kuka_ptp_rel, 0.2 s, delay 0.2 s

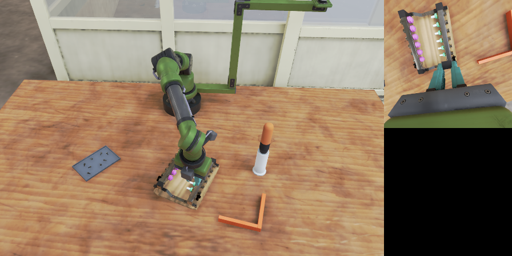R joints 7 55 34 54 -58 111 7, 510 80 126, -23 2 -97, 39 92 -8, 19. Camera 1109 109 884, -74 -4 -68, -6 100 0

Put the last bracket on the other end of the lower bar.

PTP_REL {A1 0.61, A2 3.13, A3 0.75, A4 -1.41, A5 0.13, A6 -1.91, A7 0.07}
GRIP(9.4)
